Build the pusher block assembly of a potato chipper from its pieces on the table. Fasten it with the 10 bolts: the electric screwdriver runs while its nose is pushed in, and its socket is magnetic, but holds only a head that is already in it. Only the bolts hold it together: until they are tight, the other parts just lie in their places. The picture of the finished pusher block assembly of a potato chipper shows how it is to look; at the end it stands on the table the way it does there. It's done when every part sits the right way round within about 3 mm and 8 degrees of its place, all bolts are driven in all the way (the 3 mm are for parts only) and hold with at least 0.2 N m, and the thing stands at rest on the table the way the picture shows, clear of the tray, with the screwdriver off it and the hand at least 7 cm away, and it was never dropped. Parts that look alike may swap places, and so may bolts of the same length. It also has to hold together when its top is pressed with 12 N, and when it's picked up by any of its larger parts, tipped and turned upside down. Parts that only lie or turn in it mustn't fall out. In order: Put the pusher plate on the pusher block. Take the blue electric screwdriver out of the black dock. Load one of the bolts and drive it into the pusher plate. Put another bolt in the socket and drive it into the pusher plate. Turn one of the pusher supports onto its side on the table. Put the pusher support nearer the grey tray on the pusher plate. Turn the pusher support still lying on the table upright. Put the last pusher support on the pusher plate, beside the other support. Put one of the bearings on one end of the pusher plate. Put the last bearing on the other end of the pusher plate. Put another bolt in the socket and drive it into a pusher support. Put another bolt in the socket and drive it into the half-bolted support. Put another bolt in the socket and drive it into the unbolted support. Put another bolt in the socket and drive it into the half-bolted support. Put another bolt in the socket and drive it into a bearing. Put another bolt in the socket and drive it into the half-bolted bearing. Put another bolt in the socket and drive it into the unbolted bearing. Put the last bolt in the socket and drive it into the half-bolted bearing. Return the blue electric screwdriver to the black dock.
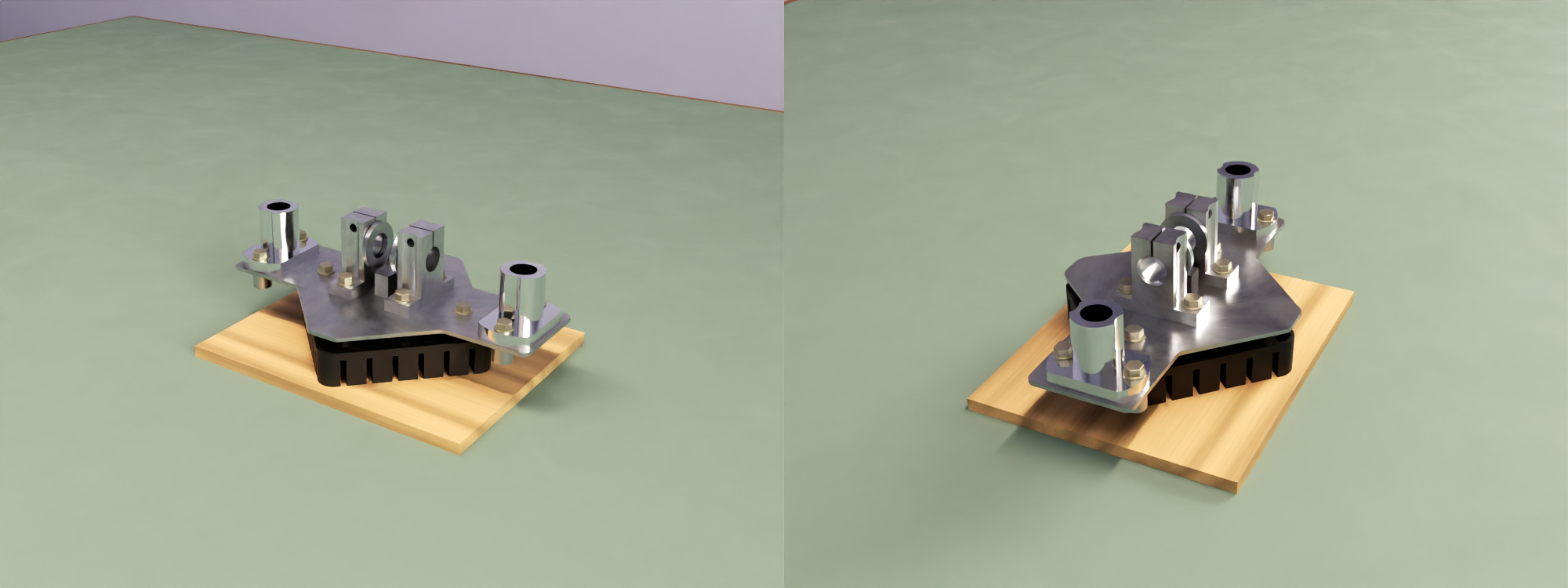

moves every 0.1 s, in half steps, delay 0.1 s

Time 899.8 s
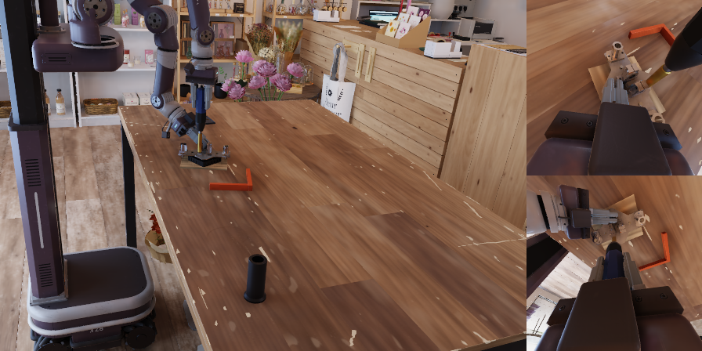C524 R457618644500600500599500484032e437495635 L462656656573556462454500411003e419555678

R499508499501500499490
R497508500499500499490
hold
R496508501
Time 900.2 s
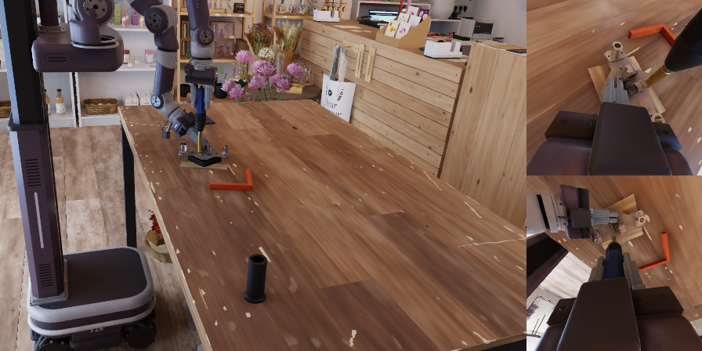C524 R457619644500600500599500484032e437495635 L462656656573556462454500411003e419555678

R497508500
R497510500
R499510499501502499500
hold
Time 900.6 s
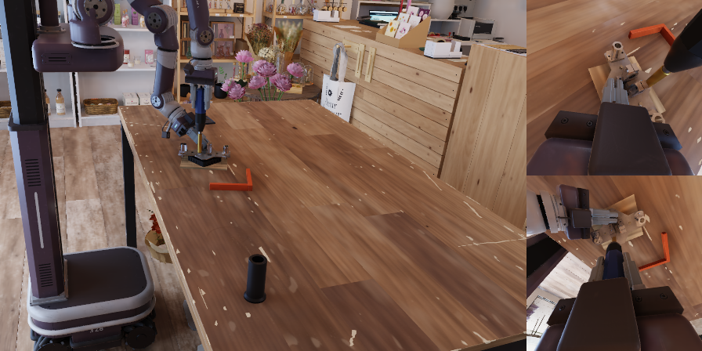C524 R457619644500600500599500484031e437495635 L462656656573556462454500411003e419555678

R500510500
R500510500500500500490
R499510499500500500490
R499510499500500500490
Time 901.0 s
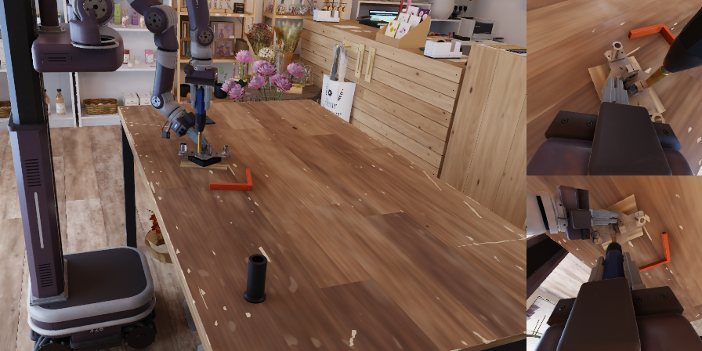C524 R457619644500600500599500484032e437496635 L462656656573556462454500411003e419555678

hold
hold
hold
hold
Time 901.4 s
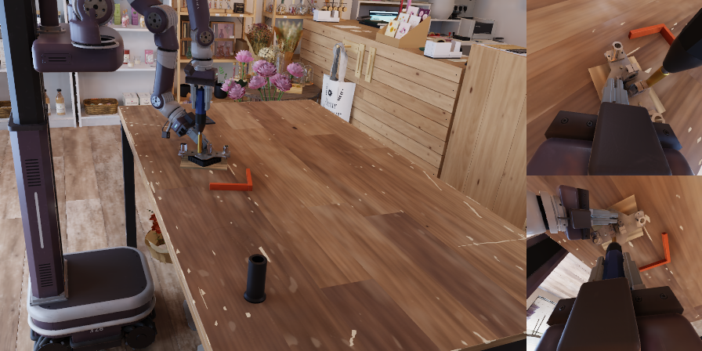C524 R457619644500600500599500484032e437496635 L462656656573556462454500411003e419555678

R497510497
hold
hold
R500510500
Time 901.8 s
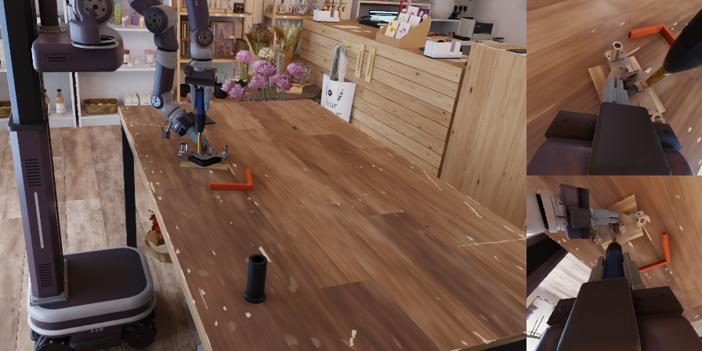C524 R457619643500600500599500485033e437496635 L462656656573556462454500411003e419555678

hold
hold
R497512500
R497510500
